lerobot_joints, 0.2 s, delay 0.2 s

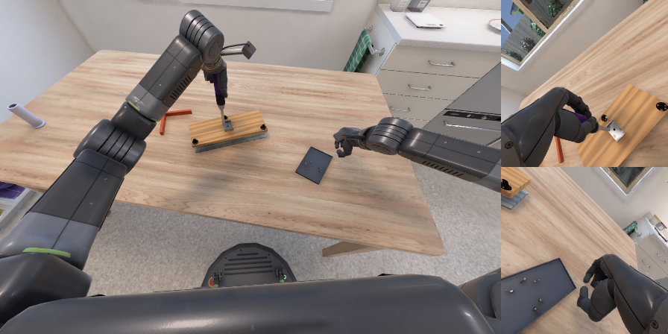R joints 77 75 -89 116 45 -55 63, 471 -353 57, 0 1 -100, 99 -12 0, 1, tips 17 36 106, 18 59 108, 7 44 74, -10 40 66, -21 39 60. L joints 77 11 -52 75 34 -92 40, 638 59 198, -2 5 -100, -100 4 2, 4, tips 28 -38 121, 23 -55 124, 6 -60 124, -11 -42 56, -22 -41 51. Torso joints 241. Base. Head -3 53. Camera 107 -7 555, 53 -3 -85, -6 -100 0
{"right_j1.pos": 76.8, "right_j2.pos": 75.2, "right_j3.pos": -89.4, "right_j4.pos": 115.9, "right_j5.pos": 44.5, "right_j6.pos": -55.5, "right_j7.pos": 63.4, "right_grip.pos": 1, "right_thumb_x.pos": 17.1, "right_thumb_y.pos": 35.6, "right_thumb_z.pos": 106.0, "right_index_x.pos": 18.2, "right_index_y.pos": 58.7, "right_index_z.pos": 107.8, "right_middle_x.pos": 6.5, "right_middle_y.pos": 43.7, "right_middle_z.pos": 74.3, "right_ring_x.pos": -9.9, "right_ring_y.pos": 40.2, "right_ring_z.pos": 66.1, "right_little_x.pos": -21.1, "right_little_y.pos": 38.7, "right_little_z.pos": 59.6, "left_j1.pos": 77.2, "left_j2.pos": 11.5, "left_j3.pos": -51.5, "left_j4.pos": 74.7, "left_j5.pos": 34.1, "left_j6.pos": -91.5, "left_j7.pos": 40.0, "left_grip.pos": 4, "left_thumb_x.pos": 28.5, "left_thumb_y.pos": -38.4, "left_thumb_z.pos": 120.8, "left_index_x.pos": 22.9, "left_index_y.pos": -54.7, "left_index_z.pos": 123.8, "left_middle_x.pos": 6.2, "left_middle_y.pos": -60.3, "left_middle_z.pos": 124.0, "left_ring_x.pos": -11.4, "left_ring_y.pos": -42.4, "left_ring_z.pos": 56.1, "left_little_x.pos": -22.0, "left_little_y.pos": -41.4, "left_little_z.pos": 51.1, "t1.pos": 241.3, "forward.pos": 0.0, "left.pos": 0.0, "turn_left.pos": 0.0, "pan.pos": -3.4, "tilt.pos": 52.9}

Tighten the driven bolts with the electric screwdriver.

{"right_j1.pos": 76.9, "right_j2.pos": 75.1, "right_j3.pos": -89.3, "right_j4.pos": 115.9, "right_j5.pos": 44.6, "right_j6.pos": -55.6, "right_j7.pos": 63.3, "right_grip.pos": 1, "right_thumb_x.pos": 17.2, "right_thumb_y.pos": 35.4, "right_thumb_z.pos": 106.1, "right_index_x.pos": 18.2, "right_index_y.pos": 58.6, "right_index_z.pos": 107.8, "right_middle_x.pos": 6.5, "right_middle_y.pos": 43.7, "right_middle_z.pos": 74.4, "right_ring_x.pos": -9.9, "right_ring_y.pos": 40.2, "right_ring_z.pos": 65.8, "right_little_x.pos": -21.0, "right_little_y.pos": 38.6, "right_little_z.pos": 59.6, "left_j1.pos": 76.5, "left_j2.pos": 11.5, "left_j3.pos": -52.1, "left_j4.pos": 74.0, "left_j5.pos": 34.3, "left_j6.pos": -92.0, "left_j7.pos": 39.6, "left_grip.pos": 0, "left_thumb_x.pos": 13.5, "left_thumb_y.pos": -57.1, "left_thumb_z.pos": 112.5, "left_index_x.pos": 20.8, "left_index_y.pos": -42.5, "left_index_z.pos": 118.9, "left_middle_x.pos": 5.2, "left_middle_y.pos": -44.1, "left_middle_z.pos": 117.2, "left_ring_x.pos": -10.1, "left_ring_y.pos": -42.3, "left_ring_z.pos": 55.6, "left_little_x.pos": -21.4, "left_little_y.pos": -41.5, "left_little_z.pos": 51.2, "t1.pos": 240.8, "forward.pos": -0.2, "left.pos": 0.0, "turn_left.pos": 0.0, "pan.pos": -3.4, "tilt.pos": 52.9}
